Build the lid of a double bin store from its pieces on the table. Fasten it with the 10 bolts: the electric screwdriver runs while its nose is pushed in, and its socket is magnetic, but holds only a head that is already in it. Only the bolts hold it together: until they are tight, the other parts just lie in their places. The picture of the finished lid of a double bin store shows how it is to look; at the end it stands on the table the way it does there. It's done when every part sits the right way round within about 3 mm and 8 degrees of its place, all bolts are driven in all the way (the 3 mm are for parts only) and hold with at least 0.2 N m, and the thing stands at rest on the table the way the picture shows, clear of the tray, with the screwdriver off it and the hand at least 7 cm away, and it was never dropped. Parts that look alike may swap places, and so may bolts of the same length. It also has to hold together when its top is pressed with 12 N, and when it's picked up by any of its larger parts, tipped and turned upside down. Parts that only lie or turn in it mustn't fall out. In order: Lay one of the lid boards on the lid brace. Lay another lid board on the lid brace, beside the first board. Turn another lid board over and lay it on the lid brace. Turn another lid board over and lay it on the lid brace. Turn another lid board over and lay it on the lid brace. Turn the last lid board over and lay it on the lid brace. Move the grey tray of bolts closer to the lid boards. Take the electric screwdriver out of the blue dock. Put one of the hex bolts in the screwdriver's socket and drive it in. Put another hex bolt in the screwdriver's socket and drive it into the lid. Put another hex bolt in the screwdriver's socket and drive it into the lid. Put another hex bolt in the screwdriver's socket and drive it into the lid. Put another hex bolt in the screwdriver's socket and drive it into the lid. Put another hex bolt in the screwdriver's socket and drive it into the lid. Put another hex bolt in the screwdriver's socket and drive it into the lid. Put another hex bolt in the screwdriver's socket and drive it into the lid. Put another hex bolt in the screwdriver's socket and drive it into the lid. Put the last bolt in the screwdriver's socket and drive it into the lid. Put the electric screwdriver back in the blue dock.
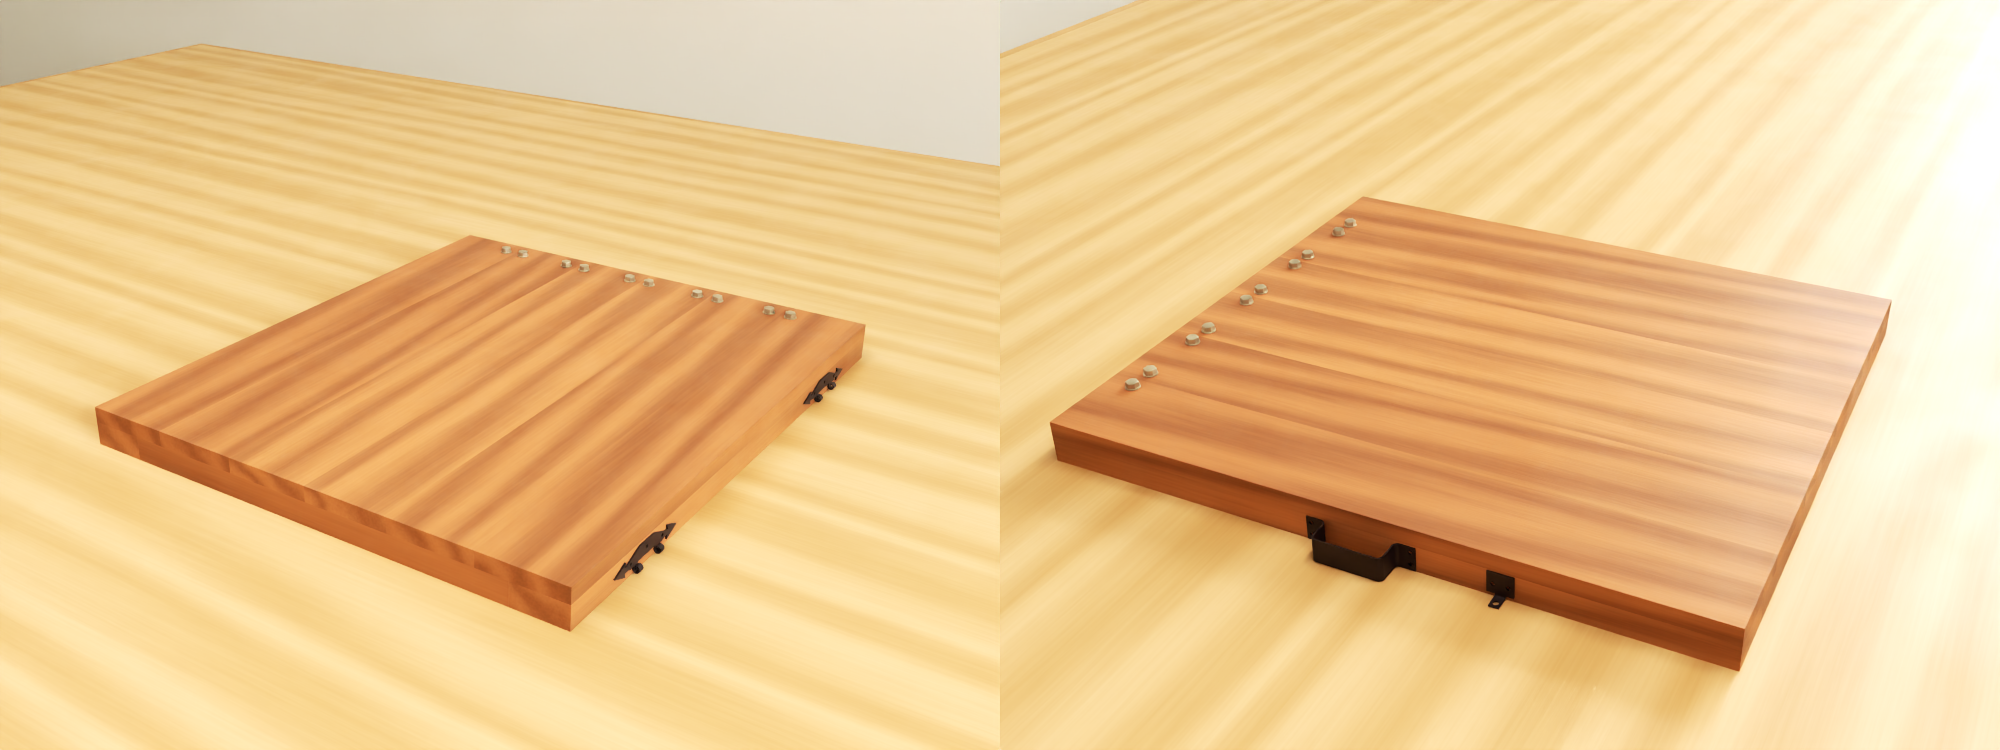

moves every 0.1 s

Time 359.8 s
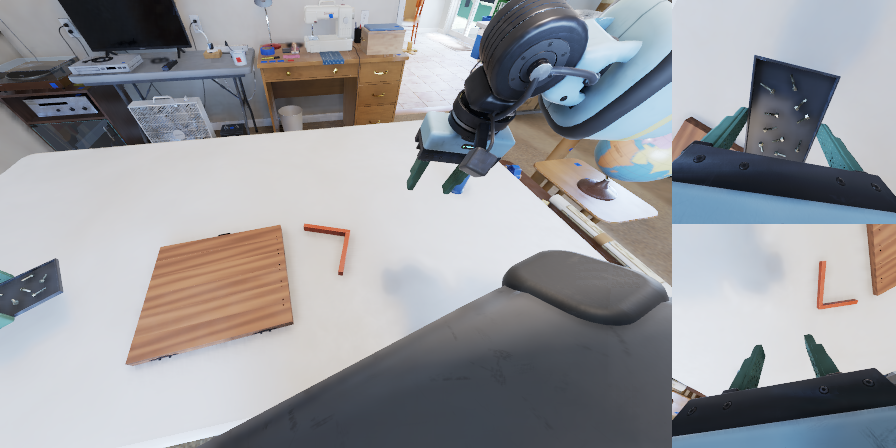C550 R542566330492598519401491506056e621527304 L351598291500600500433500574096e367539216 E476550

R510501510499503500500
R517502517498506501500
R523502525498509501500
R528502530498512501500
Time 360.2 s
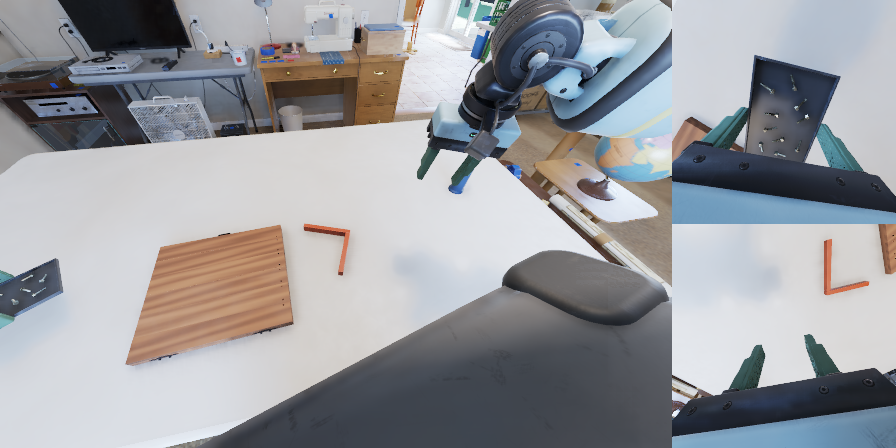C550 R550566339493598517402490518056e624529301 L351598291500600500433500574096e367539215 E476550

R530502533497515501500
R531502533496518501500
R532503533496519501500
R533503534496520501500
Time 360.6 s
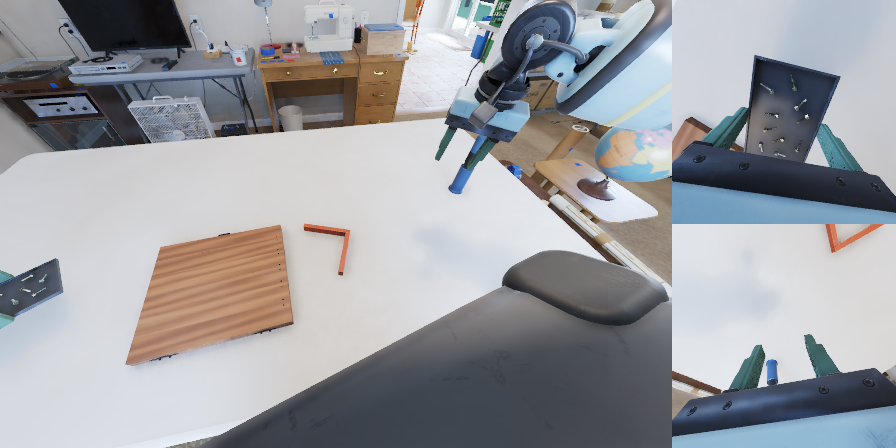C550 R564568354495599512411490544056e625531300 L351598291500600500433500574096e367539216 E476550

R534503534496521501500e497497502
R533502534496521500500
R531501533496521500500
R530502532496521500500
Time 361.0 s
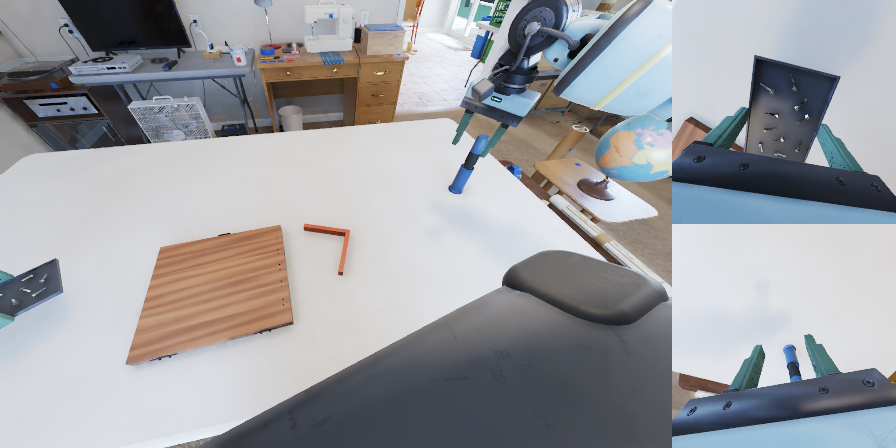C550 R579569368497600506430494571056e623530302 L351598291500600500433500574096e367539215 E476550

R531502533497520499500
R531503534497518499500
R530503533497516499500
R528502530498514498500
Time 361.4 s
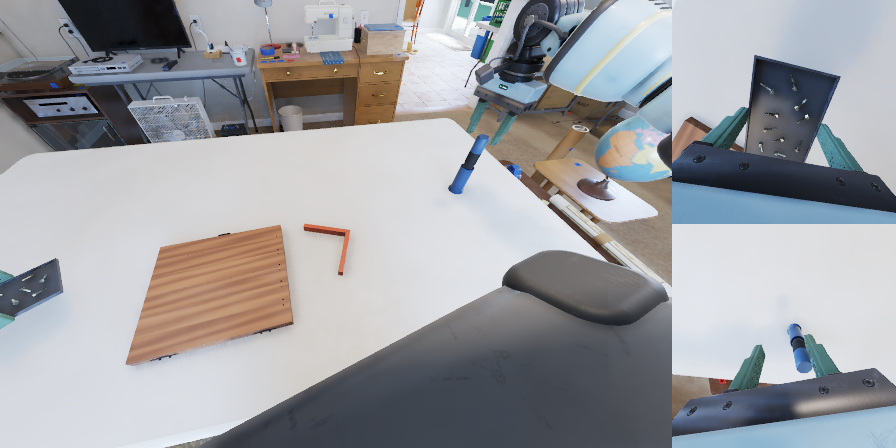C550 R592570383499600501451499587056e616529309 L351598291500600500433500574096e367539215 E476550

R524501526499510498500
R518501519500507499500
R512501513
R507501508501502499500
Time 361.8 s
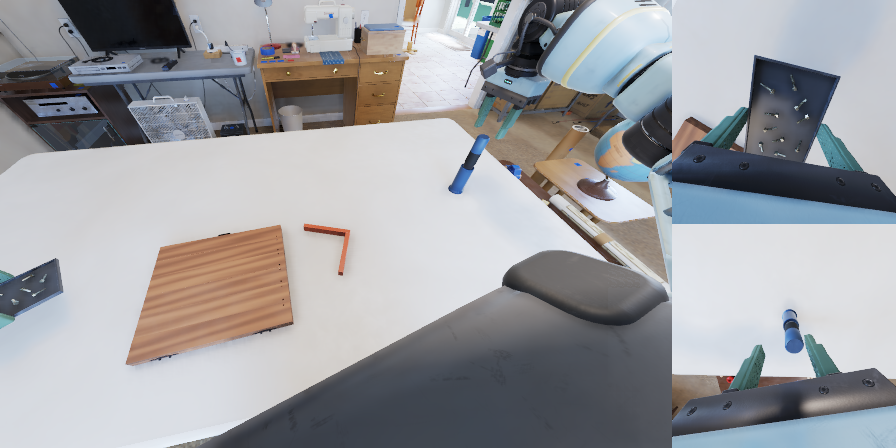C550 R599571390500600500459500591056e608529314 L351598291500600500433500574096e367539216 E476550

hold
R501500500500500500500
hold
hold
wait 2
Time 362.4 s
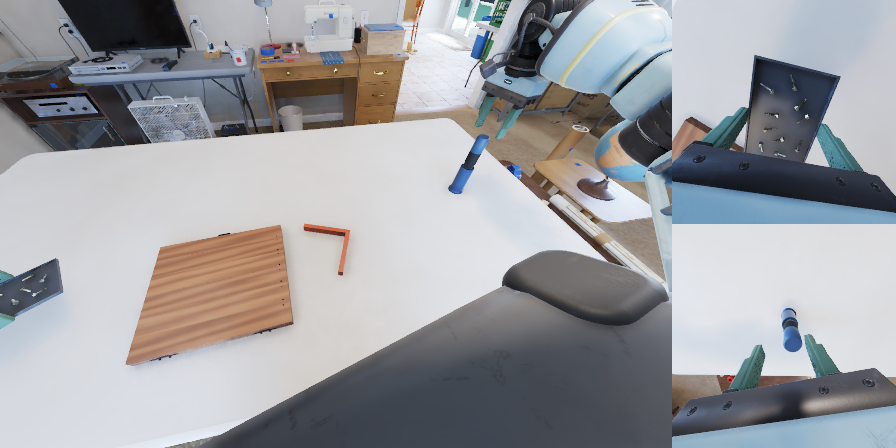C550 R600571391500600500460500592056e607528315 L351598291500600500433500574096e367539216 E476550

hold
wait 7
R502503503
R505508507
R505516509
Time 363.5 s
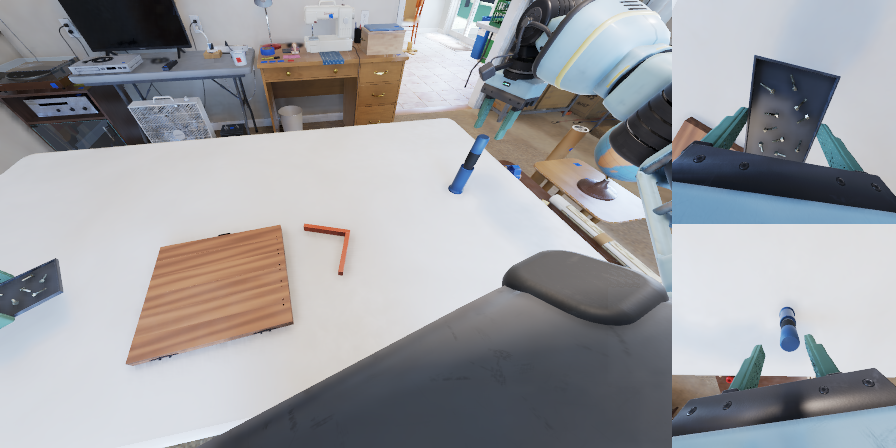C550 R601573393500600500460500592056e605529316 L351598291500600500433500574096e367539216 E476550

R504523508
R503528506
R502530503
R501530500
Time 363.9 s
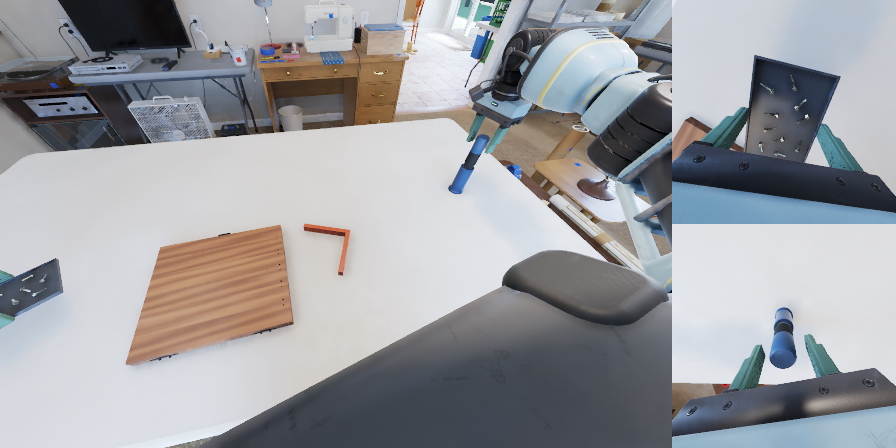C550 R602586395500600500460500592056e603534318 L351598291500600500433500574096e367539215 E476550

R500530499
R500525499
R500517500
R501510500
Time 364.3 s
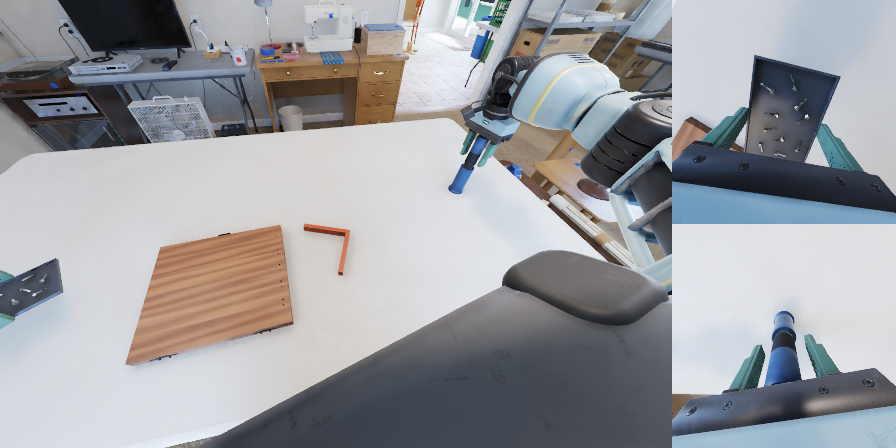C550 R602595395500600500460500592056e604538317 L351598291500600500433500574096e367539215 E476550

hold
hold
hold
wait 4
R500500500500500500460
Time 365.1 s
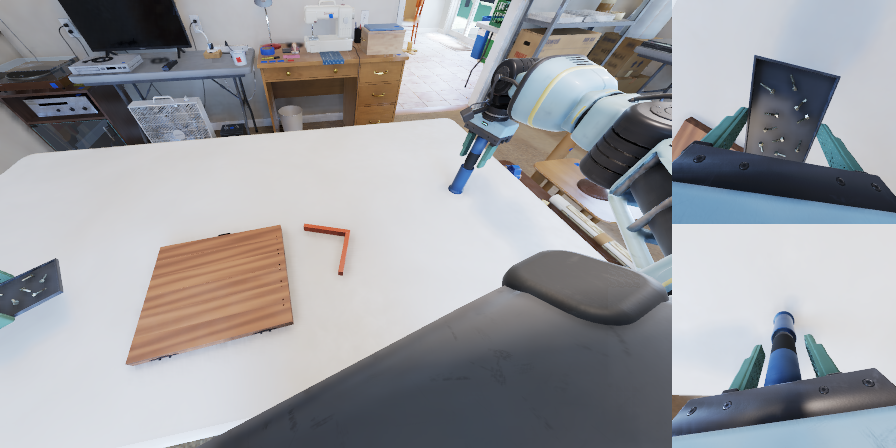C550 R602596395500600500460500592056e604539317 L351598291500600500433500574096e367539216 E476550

R500500500500500500460
R500500499500500500460
R500500500500500500467
R500500500
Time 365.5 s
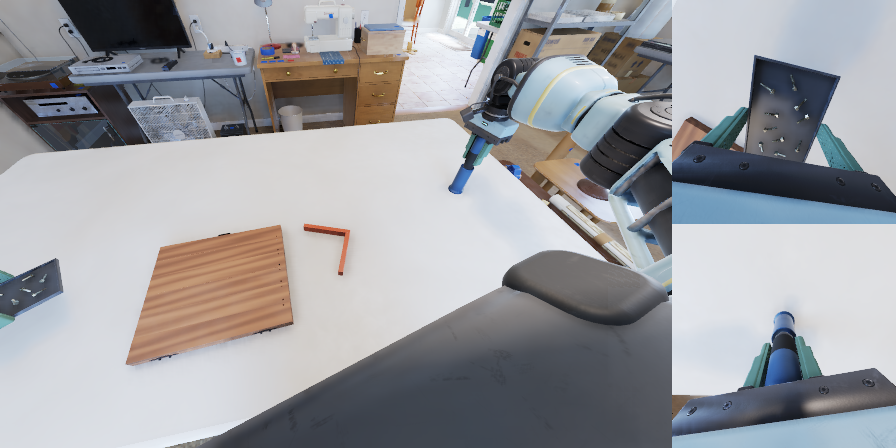C550 R602596395501600500460500592032e604539318 L351598291500600500433500574096e367539216 E476550

hold
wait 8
R500498500
R501492500e501493499
R501483500
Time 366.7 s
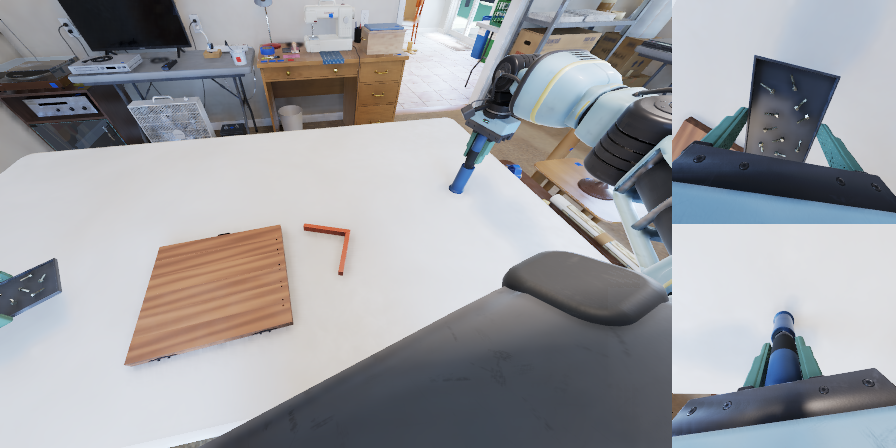C550 R602593394501600500460501592032e604536317 L351597291500600500433500574096e367538215 E476550

R501473499
R501466500
R502465500
R502466500
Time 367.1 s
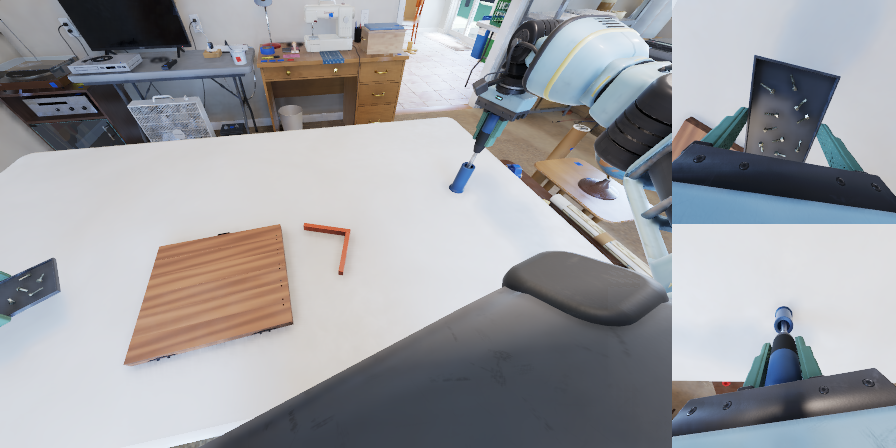C550 R602579395500600500460500592032e603531317 L351597291500600500433500574096e367539215 E476550

R501468499
R499472499
R499479499
R500486500
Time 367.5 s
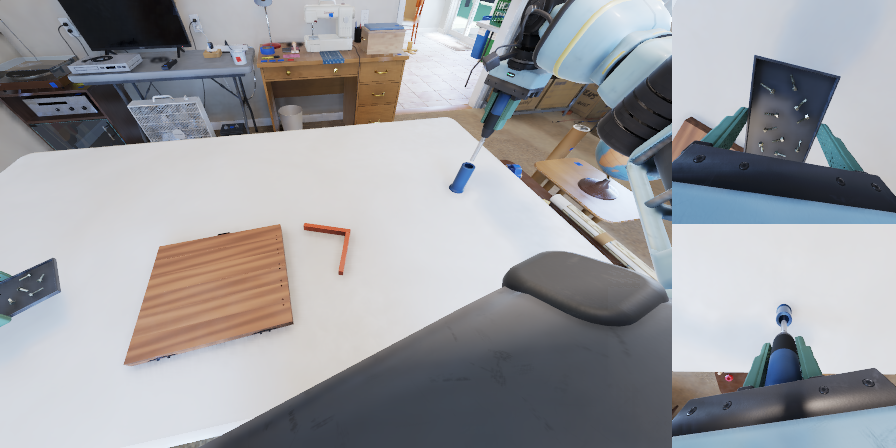C550 R602568394500600500460500592032e600526318 L351597291500600500433500574096e367539215 E476550

R501493500
hold
R500499499
hold
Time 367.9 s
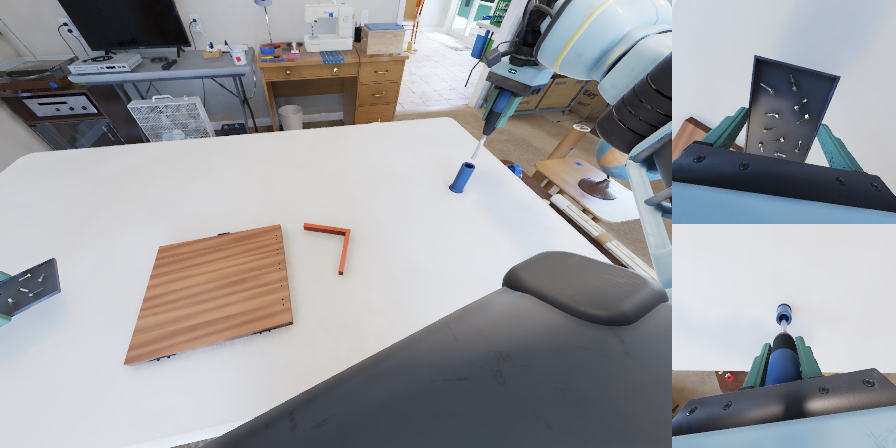C550 R602567394501600500460500592032e599525318 L351597291500600500433500574096e367539215 E476550

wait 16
E502500
E515500
E541500
E575500
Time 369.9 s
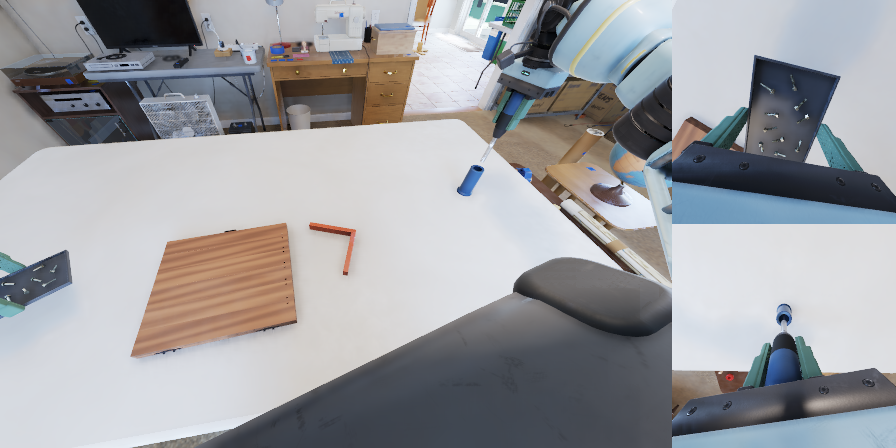C550 R611567388500600500466500594032e604525312 L355597300500600500437500578096e366539223 E479550

E606500
E628500
E637500
E632500
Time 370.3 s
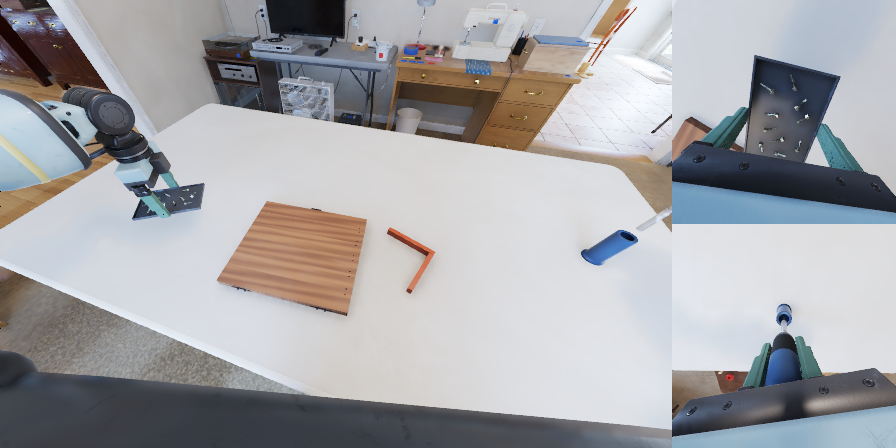C550 R673567314500600500516500599032e630525251 L406597361500600500483500599096e379539289 E509550

E613500
E583500
hold
hold
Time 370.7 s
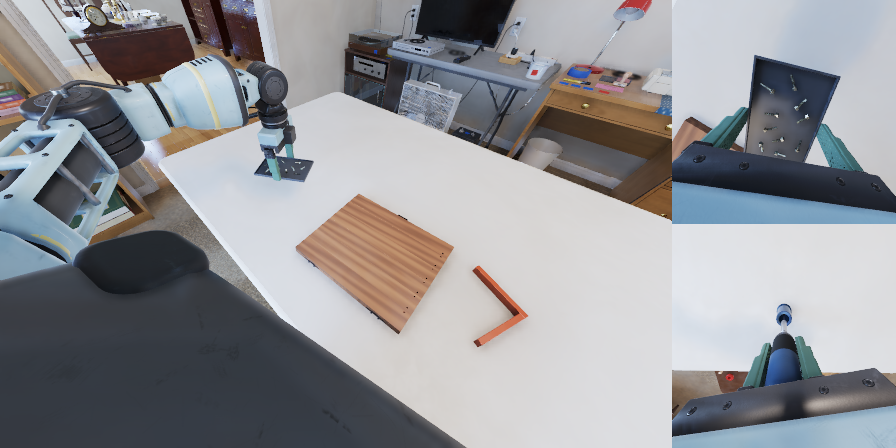C550 R691567237500600499554500584032e626525197 L466597388500600500524500597096e412539333 E532550

hold
hold
hold
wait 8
L500497499
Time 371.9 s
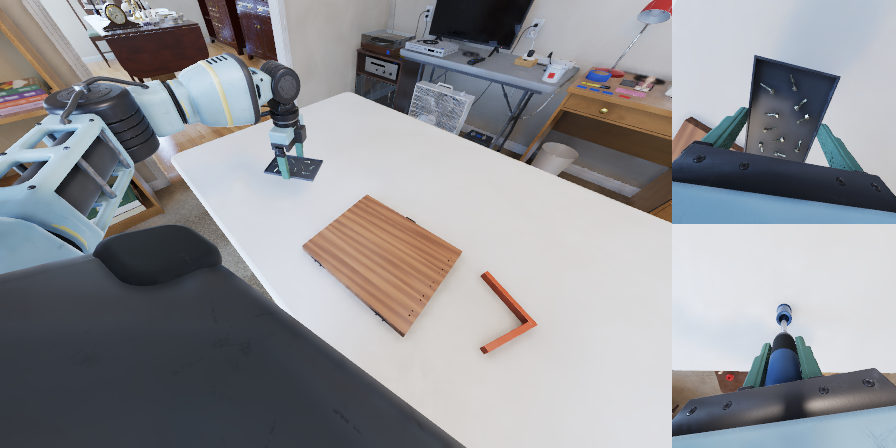C550 R691567232500600499556500583032e625525194 L470597389500600500526500596096e414539335 E534550

L504501496
L509506491
L513511487
L516515485
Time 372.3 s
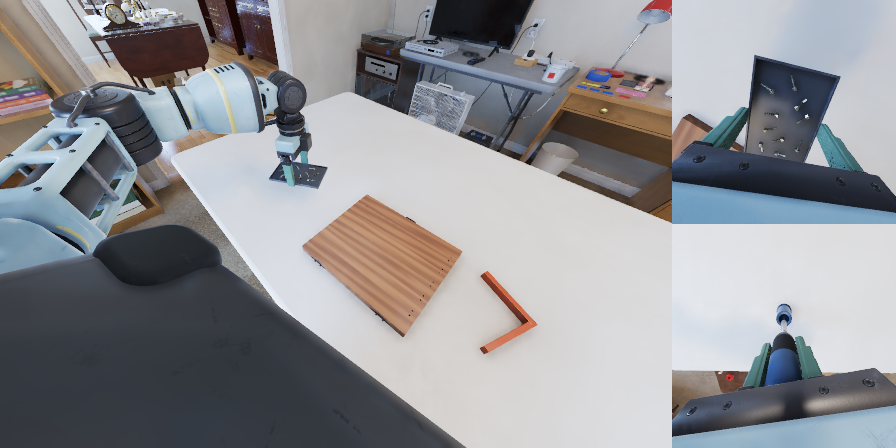C550 R691567232500600499556500583032e625525194 L474602385500600500526500596096e415540335 E534550

L517517484
L516517485
L513518487
L510519490
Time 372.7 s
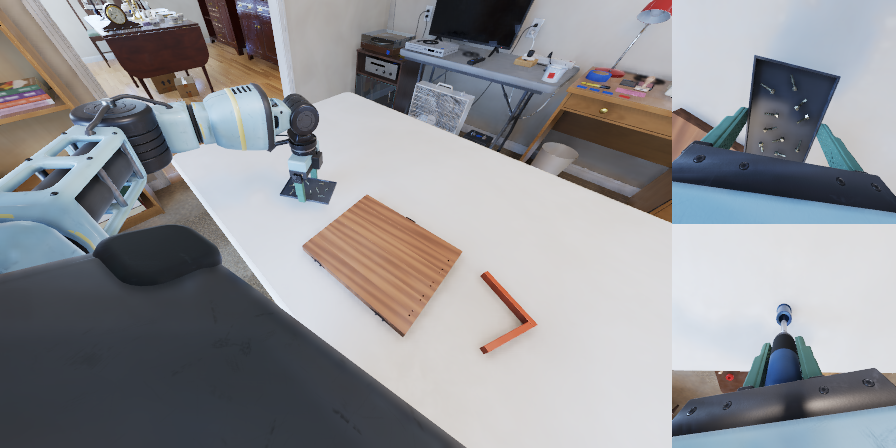C550 R691567232500600499556500583032e625525194 L481611379500600500526500596096e417544336 E534550

L507519493
L504518496e504505501
L501515498
L500510499
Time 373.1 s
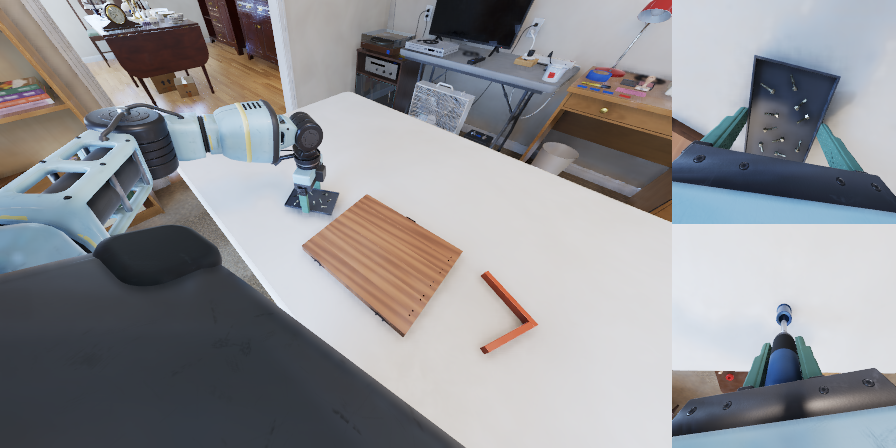C550 R691567232500600499556500583032e625525194 L482619377500600500526500596096e419547336 E534550

L500505499
L500502499
L500500500
L500500500
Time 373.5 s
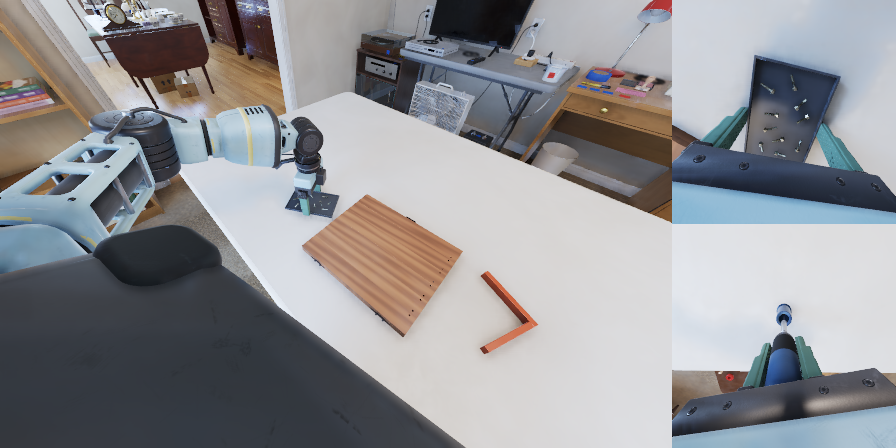C550 R691567232500600499556500583032e625525194 L482622377500600500526500596096e419548336 E534550

L500500500
L500499500
L500499500
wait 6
L500502499500500500514
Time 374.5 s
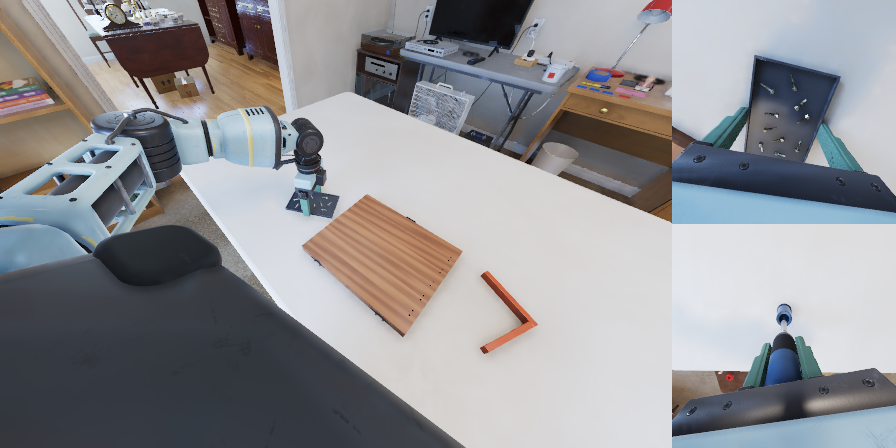C550 R691567232500600499556500583032e625525194 L482622377500600500526500596096e419549336 E534550

L500502499500500500512
hold
hold
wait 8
E499500
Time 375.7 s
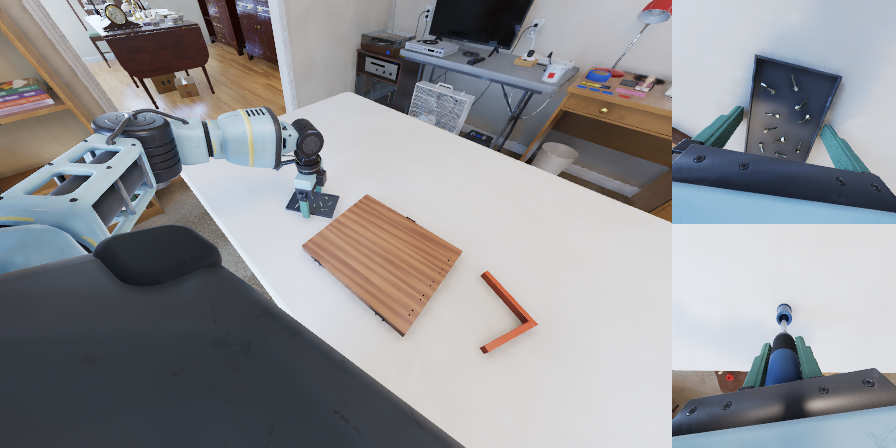C550 R691567232500600500556500583032e625525194 L482623377500600500526500596107e419549336 E534550

E484500
E459500
E434500
E426500
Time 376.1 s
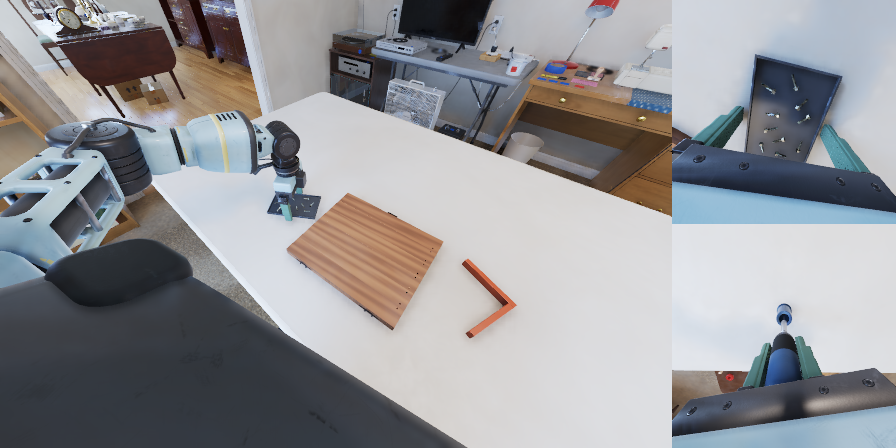C550 R689567259500600500544500590032e630525212 L462623374500600500513500599107e406549324 E526550

E442500
hold
hold
hold
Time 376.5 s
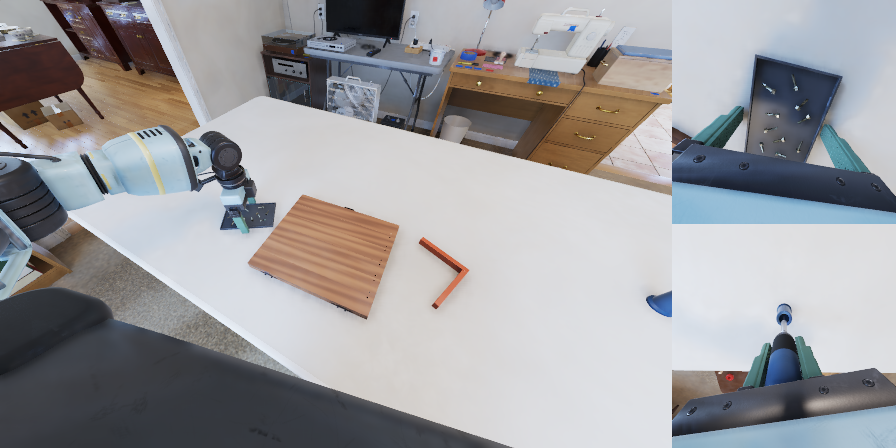C550 R680567296500600500526500597032e631525238 L435623363500600500493500600107e390549304 E514550

hold
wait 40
L500498500
L501491500
L505485499500498500500
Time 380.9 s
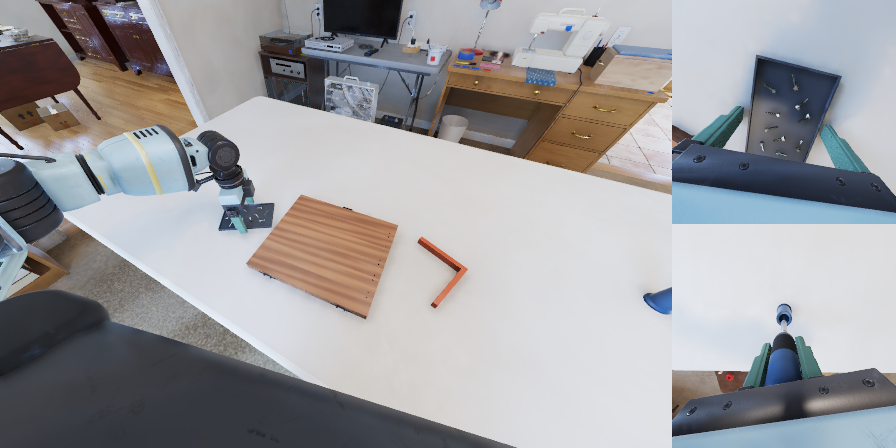C550 R680567296500600500525500597032e631525238 L435621363500600500493500600108e389548303 E514550

L516483497500492500500
L526486494500486500500
L528490493500484500500e510494507
L525493493500485500460
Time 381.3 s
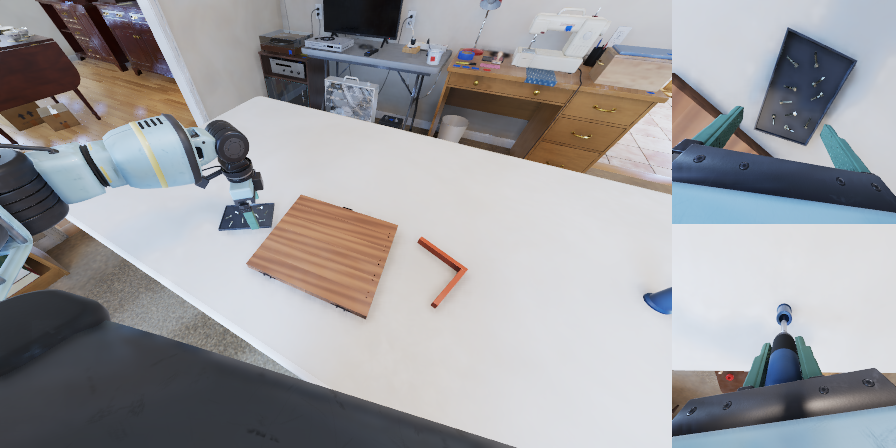C550 R680567296500600500525500597032e631525238 L444615361500600500475500597108e392546306 E514550

L518496495500490500460
L510498498500495500460
L504499499500498500460
L501499500500500500460
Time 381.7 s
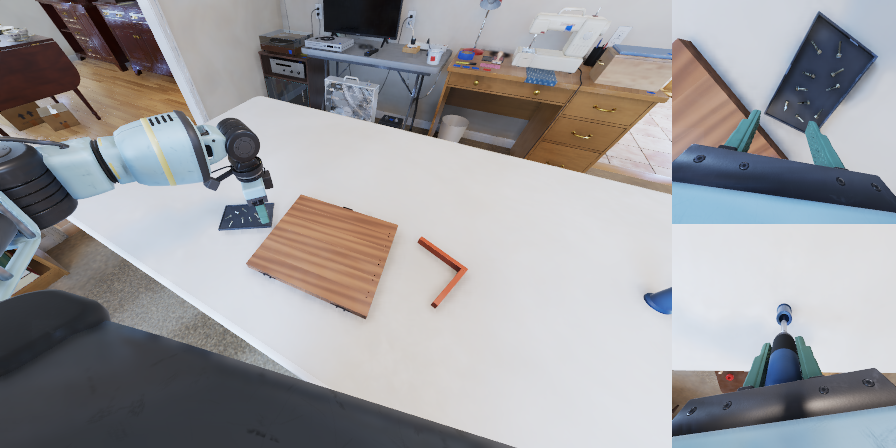C550 R680566296500600500525500597032e631525238 L450613359499600500465500594056e394545307 E514550

L500500500500500500460
L500500500500500499468
hold
hold
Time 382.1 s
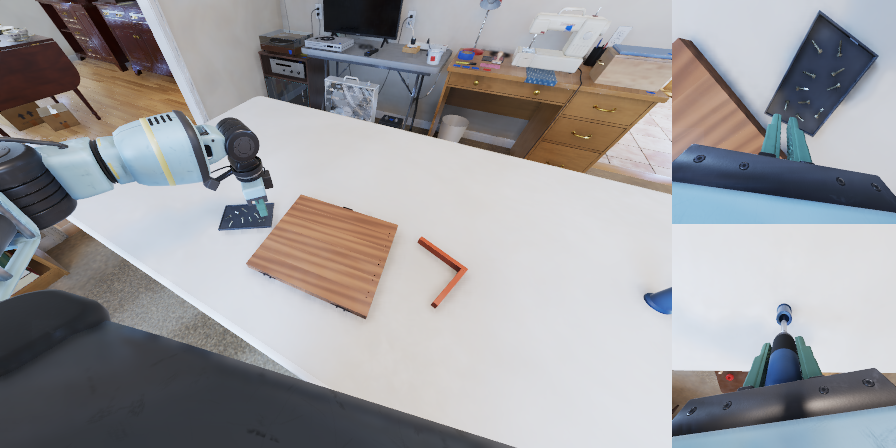C550 R680566296500600500525500597032e631525238 L450613359500600500465500594010e394545307 E514550

hold
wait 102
L499503500500501500500
L498509500500504500500
L497514499500506501500
